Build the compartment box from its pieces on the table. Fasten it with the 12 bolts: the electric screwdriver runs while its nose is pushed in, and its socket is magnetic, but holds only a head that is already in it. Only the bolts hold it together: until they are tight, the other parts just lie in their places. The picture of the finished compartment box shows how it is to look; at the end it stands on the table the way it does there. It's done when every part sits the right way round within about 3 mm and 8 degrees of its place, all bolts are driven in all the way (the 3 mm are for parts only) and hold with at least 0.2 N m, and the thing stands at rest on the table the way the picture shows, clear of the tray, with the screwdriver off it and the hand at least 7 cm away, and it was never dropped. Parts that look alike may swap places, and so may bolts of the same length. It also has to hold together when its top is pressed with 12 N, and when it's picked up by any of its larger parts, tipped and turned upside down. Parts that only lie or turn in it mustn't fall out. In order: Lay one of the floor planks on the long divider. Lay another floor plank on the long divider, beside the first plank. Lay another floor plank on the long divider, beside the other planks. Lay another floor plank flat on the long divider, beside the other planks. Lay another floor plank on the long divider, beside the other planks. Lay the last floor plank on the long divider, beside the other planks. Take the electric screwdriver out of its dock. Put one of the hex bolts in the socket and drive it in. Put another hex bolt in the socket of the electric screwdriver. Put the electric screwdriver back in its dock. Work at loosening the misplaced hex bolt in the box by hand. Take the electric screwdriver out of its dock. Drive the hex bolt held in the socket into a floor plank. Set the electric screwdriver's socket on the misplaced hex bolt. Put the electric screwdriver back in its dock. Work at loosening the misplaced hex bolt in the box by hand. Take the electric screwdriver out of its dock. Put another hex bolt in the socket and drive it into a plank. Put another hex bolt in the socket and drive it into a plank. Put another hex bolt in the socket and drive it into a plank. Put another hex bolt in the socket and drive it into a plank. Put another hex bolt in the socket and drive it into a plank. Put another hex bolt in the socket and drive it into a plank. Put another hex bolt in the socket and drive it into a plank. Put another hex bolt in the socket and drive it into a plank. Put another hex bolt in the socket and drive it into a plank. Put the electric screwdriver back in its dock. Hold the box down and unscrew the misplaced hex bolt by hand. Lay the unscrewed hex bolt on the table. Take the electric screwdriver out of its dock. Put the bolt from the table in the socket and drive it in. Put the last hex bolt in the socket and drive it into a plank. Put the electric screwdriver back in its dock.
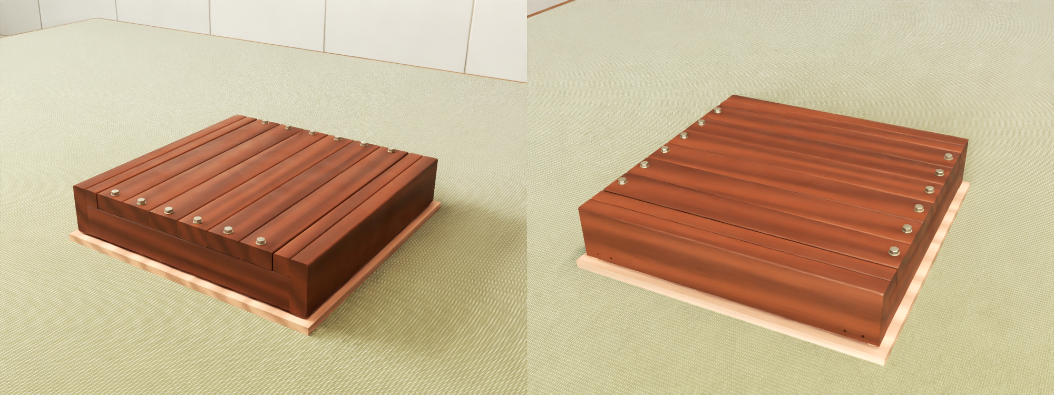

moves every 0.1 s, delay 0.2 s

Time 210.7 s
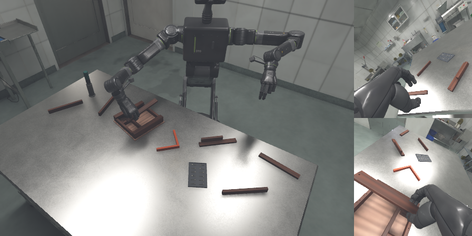C544 R436735499500596528571519432022t515529624i523566625m506566625r490543556l478542551e431697575 L614699502492595470527531591036t515478625i524428625m507427625r490460566l479461560e679663596

R499513500
R500509500
R500504501
R501501501
Rt503529489
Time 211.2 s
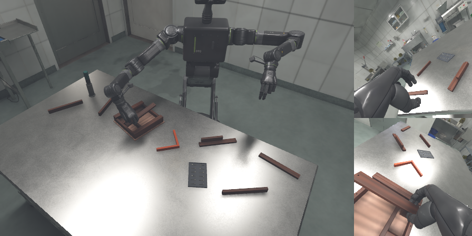C544 R434745499499596528572520433022t514529624i523566625m506566625r490543556l478542551e432700575 L614699502492595470528531591036t515478625i524428625m507427625r490460566l479461560e679663596

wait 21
Ri498484494
hold
hold
hold
hold
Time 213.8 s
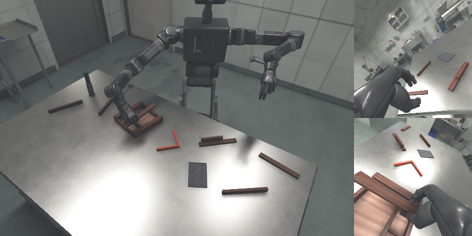C544 R434745499499596528572520433022t514529624i523566625m506566625r490543556l478542551e432700575 L614699502492595470528531591036t515478625i524428625m507427625r490460566l479461560e679663596

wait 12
R500499501
R500501501
R500502501501501499500
R501503501
R501504501501501499500
R501505501502501499500
R501504502502501498500
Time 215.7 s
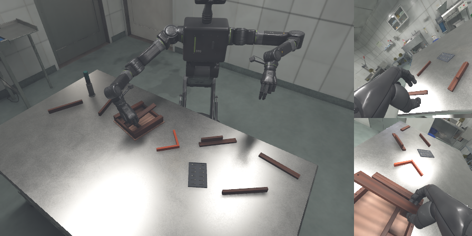C544 R434747499500596529571520433022t514529624i523565625m506566625r490543556l478542551e432701575 L614699502492595470528531591036t515478625i524428625m507427625r490460566l479461560e679663596

R502503502
R501504502501501499500
R500502500
R499501499
R499500499499500501500
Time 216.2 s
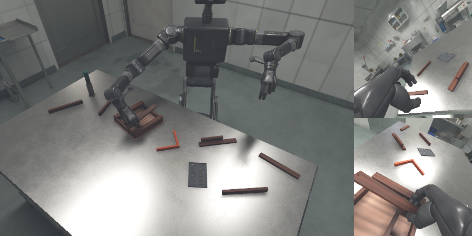C544 R435749500503595531571520432022t514529624i523565625m506566625r490543556l478542551e433701574 L614699502492595470528531591036t515478625i524428625m507427625r490460566l479461560e679663596

R500500500498500502500
R500500502497500503500
R501500503496500504500
R501501504496500504500
R502501503496500504500
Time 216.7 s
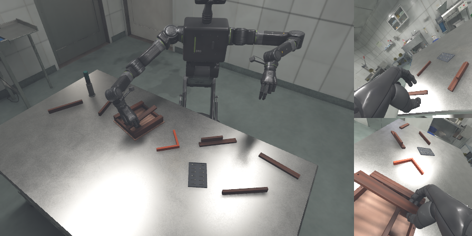C544 R434750499500596529570520431022t514529624i523565625m506566625r490543556l478542551e433702575 L614699502492595470527531591036t515478625i524428625m507427625r490460566l479461560e679663596

R502501503496500504500
R502500503496500504500
R502499503496500502500
R502500503496500501500t504529489
R500501504495500498500e493501512
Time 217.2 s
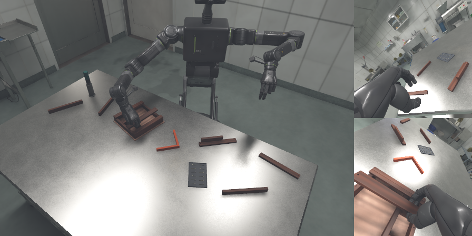C544 R435751500493597521568520430022t514529624i523565625m506566625r490543556l478542551e430705581 L614699502492595470528531591036t515478625i524428625m507427625r490460566l479461560e679663596

R499502504494500496500
R497502505493500494500
R497503505493500493500
R497504505494500493500
R498504504495500494500
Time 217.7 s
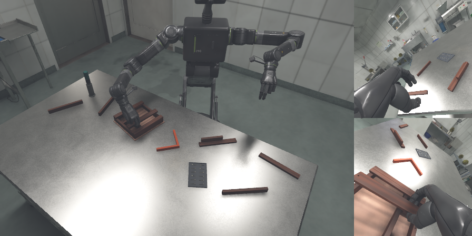C544 R435752502498599511569509428022t514529624i523565625m506566625r490543556l478542551e427707588 L614699502492595470528531591036t515478625i524428625m507427625r490460566l479461560e679663596

R499504503496500496500
R500504502498499498500
R500504502499498500500
R500504501
R500504501
